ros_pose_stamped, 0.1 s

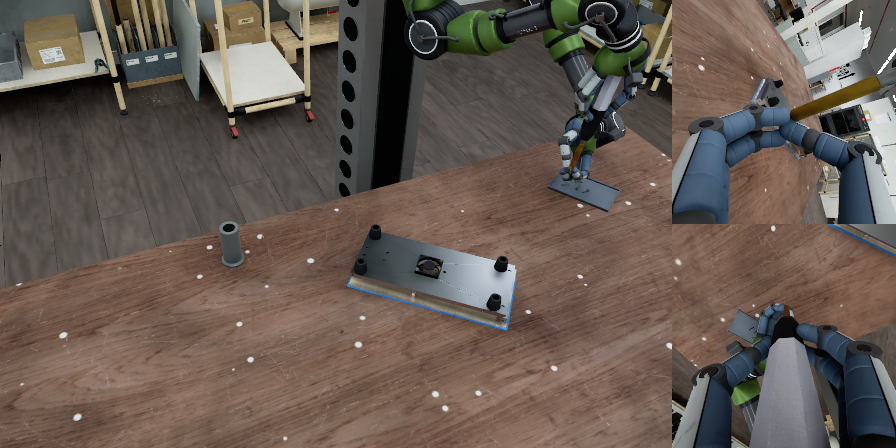R 567 -45 1071, -6 0 -100, -52 -85 3, 19, tips 0 -17 145, 12 20 146, -12 18 146. L 553 -52 916, 43 -88 -21, -40 -39 83, 0, tips 0 4 129, 12 -4 131, -12 -4 131. Base. Camera 1071 -1044 1683, -59 44 -68, 59 81 2
right_pose: {position: {x: 0.5673, y: -0.0445, z: 1.0705}, orientation: {x: 0.962, y: -0.273, z: -0.028, w: 0.008}}
right_gripper: {position: 0.0187}
right_thumb: {thumb_x: 0.0000, thumb_y: -0.0165, thumb_z: 0.1446}
right_index: {index_x: 0.0115, index_y: 0.0202, index_z: 0.1457}
right_middle: {middle_x: -0.0115, middle_y: 0.0183, middle_z: 0.1457}
left_pose: {position: {x: 0.5529, y: -0.0525, z: 0.9164}, orientation: {x: 0.775, y: -0.043, z: 0.305, w: 0.551}}
left_gripper: {position: 0.0000}
left_thumb: {thumb_x: 0.0000, thumb_y: 0.0044, thumb_z: 0.1290}
left_index: {index_x: 0.0115, index_y: -0.0039, index_z: 0.1308}
left_middle: {middle_x: -0.0115, middle_y: -0.0043, middle_z: 0.1309}
base: {forward: 0.0000, left: 0.0000, turn_left: 0.000}

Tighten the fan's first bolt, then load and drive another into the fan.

right_pose: {position: {x: 0.5680, y: -0.0452, z: 1.0747}, orientation: {x: 0.960, y: -0.277, z: -0.029, w: 0.008}}
right_gripper: {position: 0.0038}
right_thumb: {thumb_x: 0.0000, thumb_y: 0.0115, thumb_z: 0.1295}
right_index: {index_x: 0.0115, index_y: -0.0047, index_z: 0.1349}
right_middle: {middle_x: -0.0115, middle_y: -0.0047, middle_z: 0.1357}
left_pose: {position: {x: 0.5530, y: -0.0525, z: 0.9165}, orientation: {x: 0.775, y: -0.043, z: 0.305, w: 0.551}}
left_thumb: {thumb_x: 0.0000, thumb_y: 0.0040, thumb_z: 0.1292}
left_index: {index_x: 0.0115, index_y: -0.0039, index_z: 0.1299}
left_middle: {middle_x: -0.0115, middle_y: -0.0033, middle_z: 0.1299}
base: {forward: 0.0000, left: 0.0002, turn_left: 0.000}
